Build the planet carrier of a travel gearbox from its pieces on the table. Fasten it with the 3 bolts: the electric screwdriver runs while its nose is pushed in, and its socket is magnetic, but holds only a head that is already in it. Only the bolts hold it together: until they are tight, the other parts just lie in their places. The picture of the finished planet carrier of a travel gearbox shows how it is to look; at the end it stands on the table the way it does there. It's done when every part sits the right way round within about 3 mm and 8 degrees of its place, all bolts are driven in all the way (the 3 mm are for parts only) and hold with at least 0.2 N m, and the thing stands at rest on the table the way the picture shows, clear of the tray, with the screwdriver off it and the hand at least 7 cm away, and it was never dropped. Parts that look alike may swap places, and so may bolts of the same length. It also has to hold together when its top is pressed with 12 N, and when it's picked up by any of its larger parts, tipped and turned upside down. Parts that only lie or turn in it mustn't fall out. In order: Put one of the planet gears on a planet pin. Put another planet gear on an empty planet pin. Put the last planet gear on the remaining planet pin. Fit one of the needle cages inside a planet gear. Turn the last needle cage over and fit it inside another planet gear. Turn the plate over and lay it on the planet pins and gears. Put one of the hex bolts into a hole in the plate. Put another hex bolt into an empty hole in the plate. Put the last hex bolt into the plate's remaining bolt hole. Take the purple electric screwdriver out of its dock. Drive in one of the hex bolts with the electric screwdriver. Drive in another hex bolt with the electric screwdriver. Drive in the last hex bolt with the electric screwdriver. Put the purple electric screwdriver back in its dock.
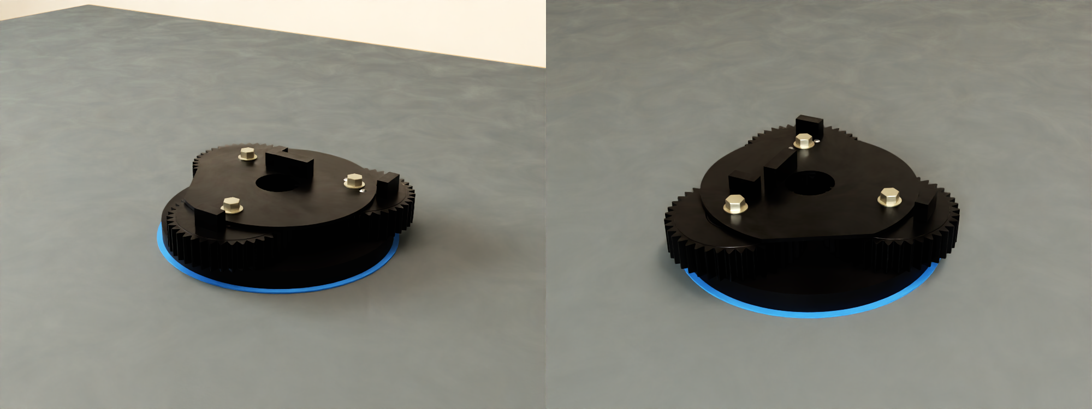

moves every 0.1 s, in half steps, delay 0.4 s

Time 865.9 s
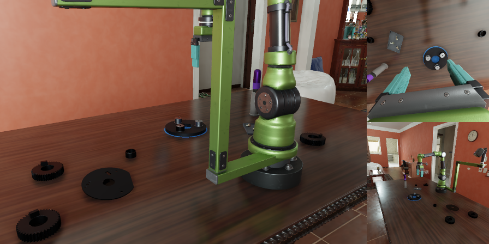C520 R522541511500600500415500447094e556475442

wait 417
R499500498
R496502493500498500500
R488504486500494500500
R478508471498490501500
R468512456498484504500
R457516442498478504500
R447516432498474504500
R442520424498472504500
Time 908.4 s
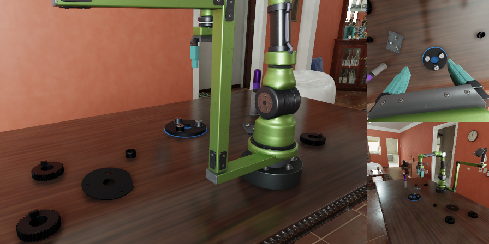C520 R520542509500600500417500444094e557475440

R439522420498472504500
R439524420498470504500
R439524420498470504500
R439522420497470507500
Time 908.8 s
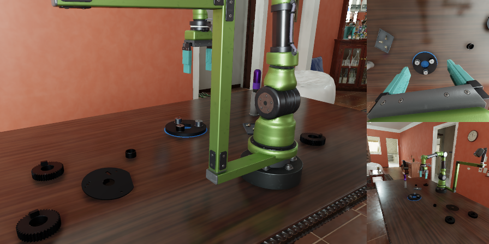C520 R512545497498600498426497433094e558475436

R439524420497470507500
R439524420499470506500
R441526419499472506500
R441526419497472507500
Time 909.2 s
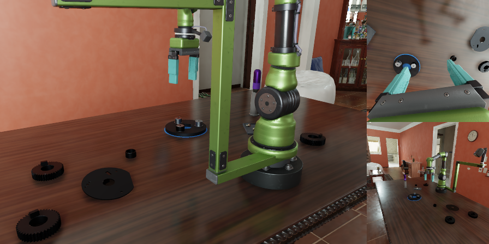C520 R497551477495600496446494416094e559475433

R440526417497470507500
R438524419500470507500
R439526420500470507500
R439528420500472507500
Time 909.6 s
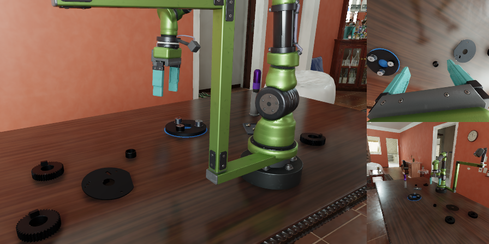C520 R485555462493600494463492407094e557475434

R438528419500472507500
R439528420500470507500
R440528422499470510500
R440528422499472510500
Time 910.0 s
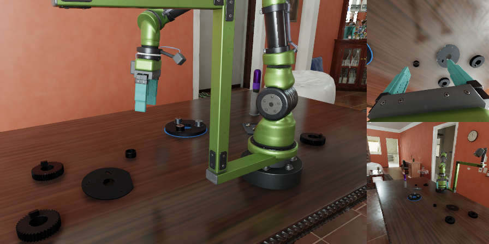C520 R470562441490599491489490401094e546476439

R440528422501472509500
R439528423501472509500
R439530423501472509500
R437530424501472509500
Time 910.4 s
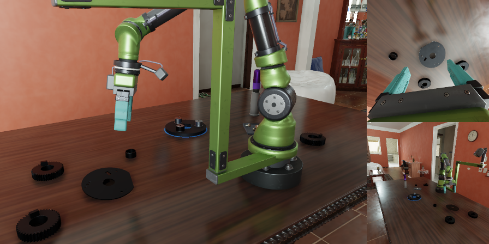C520 R457568423486598488511490401094e533480442

R437532424503470508500
R439534423503472508500
R440534425502472511500
R442534428502472511500e441558472
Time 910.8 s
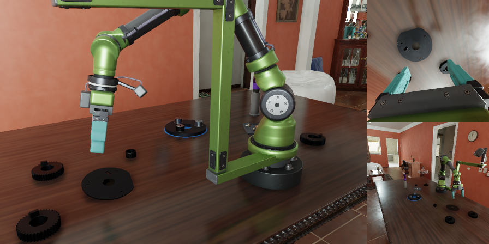C520 R446574408484598486530492405094e521486441

R444534431501474509500e441566480
R455536444503480508500e449564488
R467536462502486506500e459556493
R479530480501492504500
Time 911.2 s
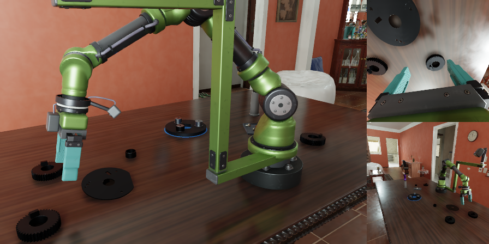C520 R433581390482597484551496414094e506497434

R489522495
R496512501
hold
R500500500
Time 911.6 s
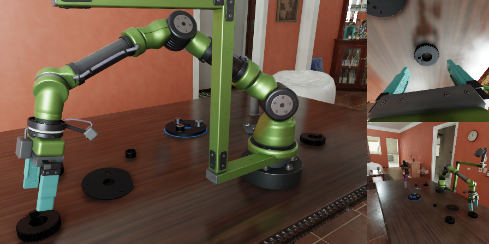C520 R423589377480596482564499423094e495510431

hold
hold
hold
hold
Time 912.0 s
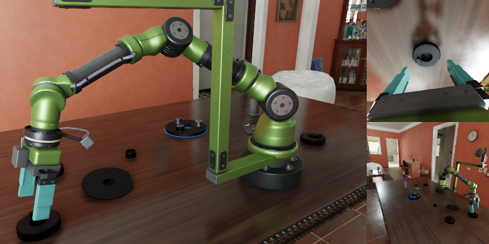C520 R422592376479596482565500424094e494512430

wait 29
R500504500
R501510502
R499520503
R499532503502500499500
R501540502
R500542500e487524506
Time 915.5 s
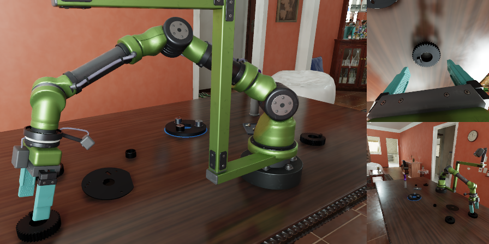C520 R422593376479596482565500424094e494513430

R500536500
R498526501
R500516500e493514507
hold
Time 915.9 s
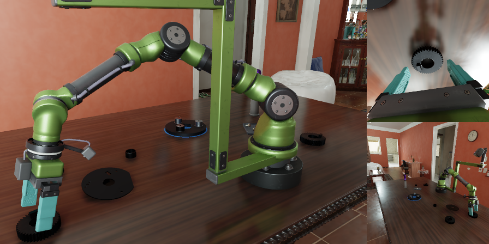C520 R422600377479596483565500424094e492515430

hold
hold
R500500500500500500460
R500500500500500500460
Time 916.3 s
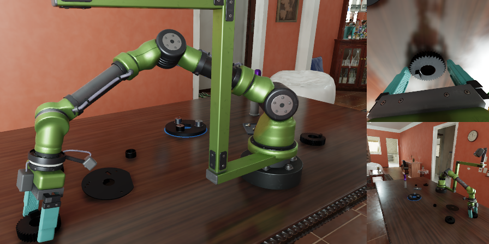C520 R422605377479596483565500424094e490519431

R500500500500500500460
hold
R500500500500500500460
R498500501500500500490
R498500501500500500490
R498500501500500500490
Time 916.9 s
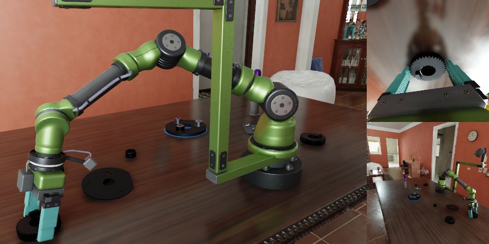C520 R422605377479596483565500424083e490520432

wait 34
R500490500
R501480502
R504456507500504500500
R511436517499508498500
R526438538499516496500
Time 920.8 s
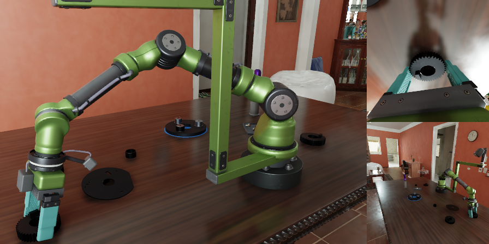C520 R422605377479596483565500424083e490520432

R540454563500528493500
R552470581500536493500
R556482590502538492500
R558488594502538492500
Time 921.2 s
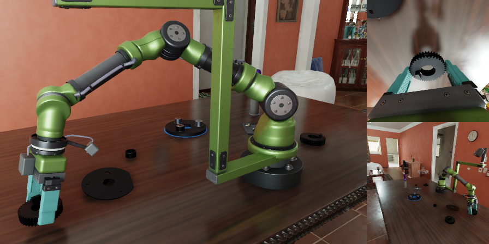C520 R425594381480597484560499420083e494511435

R561490594502540492500
R561492594502540492500
R561492594502540492500
R559492595501540494500e557464527
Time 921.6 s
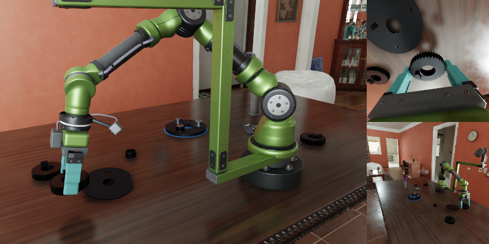C520 R437590400482598490535497406083e505499444

R559492595501540494500
R559494595504540495500
R559494595504542495500
R559494595502542496500
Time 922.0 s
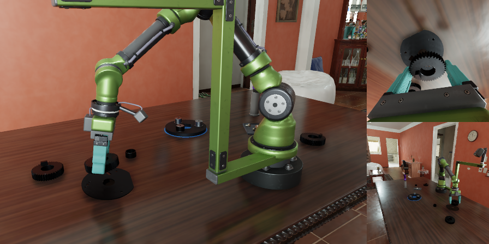C520 R448589418484599495509497400083e515491449

R559494595503540498500
R558496594503540498500
R558496594503540498500
R557494592504540499500
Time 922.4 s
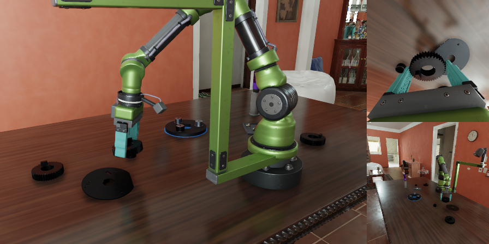C520 R461588439487599501478498402083e528484452

R558494591506540498500
R560494592506540498500
R558496594506540501500
R557496592504540502500
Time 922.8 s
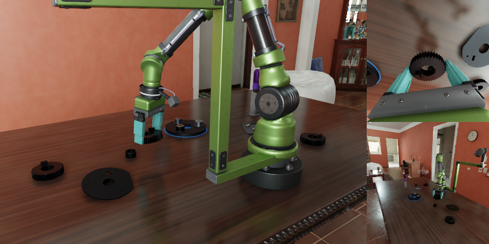C520 R475588463489599508446501416083e540480451

R558494591506540501500
R560494592507538503500
R560496592508538504500
R558498594508540504500
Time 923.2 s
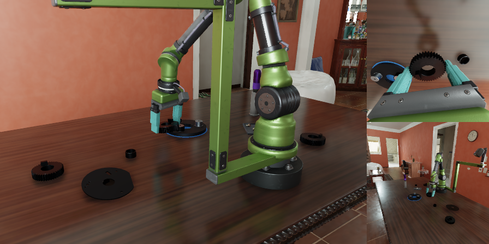C520 R488587483493599514423504436083e545478451

R555500593508540504500
R555502589506538506500
R554504584506536506500
R545508571505530504500
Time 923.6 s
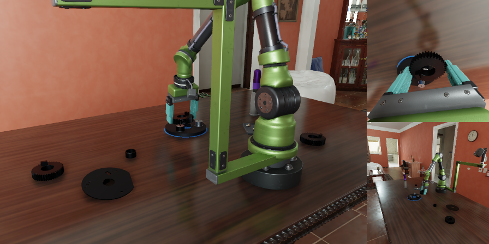C520 R500587501495598520409504459083e547478453

R534514554505522504500
R521518532504514502500
R510518515
R501512504
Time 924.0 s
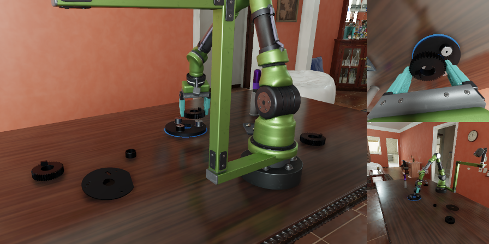C520 R512589521497597526401501486083e548480459

R499502498500500500500
R499496498
hold
hold
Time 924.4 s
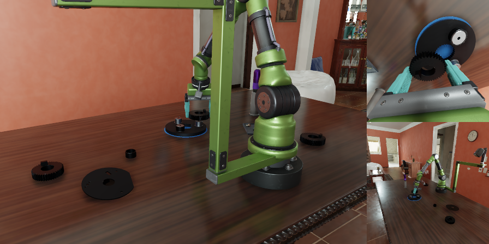C520 R516593527499596528400500495083e547483465

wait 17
R500498500
R500502500500502500500
R500506500
R500508500
R500510500499500498500e502506513
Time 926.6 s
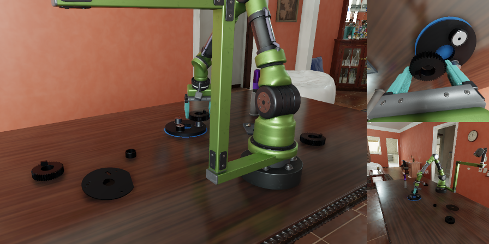C520 R516594527499596528400500495083e546483465

R502512499
R502510499
R499510498
R500510500
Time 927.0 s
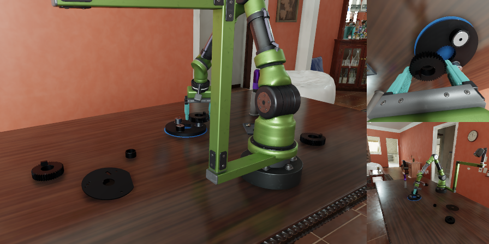C520 R516596527499596527400500496083e545484466

R500508500
R500504500
R500502500
R500502500
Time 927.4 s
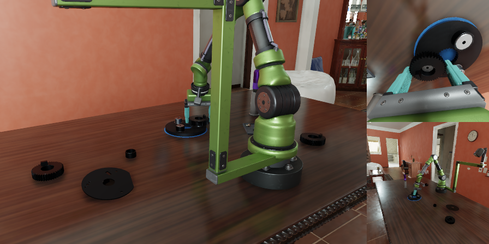C520 R515599527499596527400501496083e545485469

hold
R499498498
R499498498
R500500500
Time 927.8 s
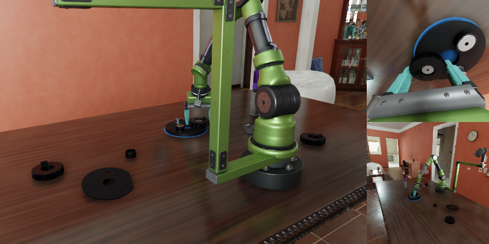C520 R516601527499596527400501496083e544486470

hold
R500498500
hold
hold
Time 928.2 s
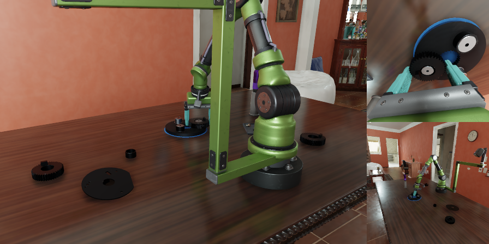C520 R516601527499596527400501496083e544486470

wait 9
R500500500500500500514
hold
hold
hold
hold
hold
hold
hold
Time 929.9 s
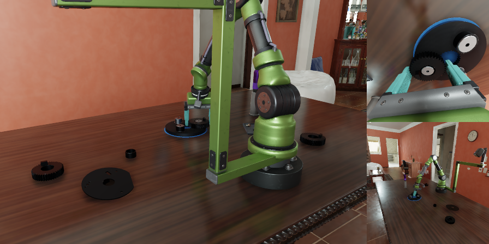C520 R515601527499596527400500496094e544486471

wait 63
R500498500
R500488500
R504470499
R512450497498502501500
R533444488497506502500
R564458477495512503500
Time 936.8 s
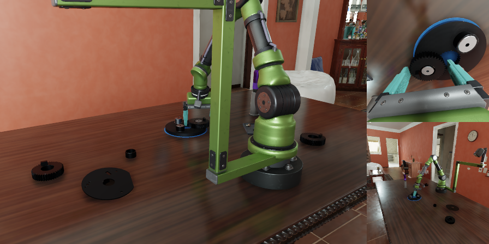C520 R516601527499596527400501496094e544486470

R590474469493518504500
R599484465491520504500
R603490463491518504500
R604494461492518503500
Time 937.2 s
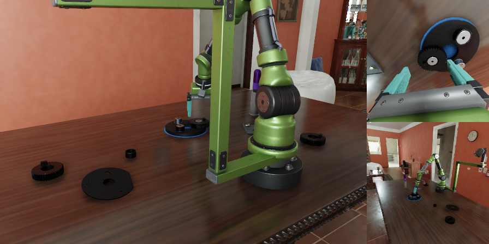C520 R524590524499597525400499500094e552480461

R604494461492520503500
R603494463491520501500
R603496463491520501500
R603498463491520501500
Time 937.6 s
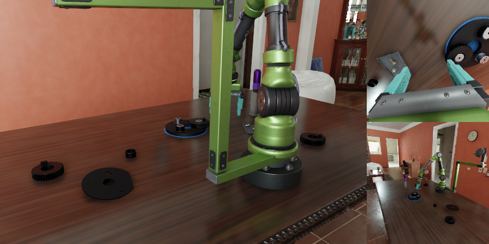C520 R543587517499598520401496513094e558477453

R604498461491520501500
R604498461491520501500
R603500463491520501500
R604502464491520501500
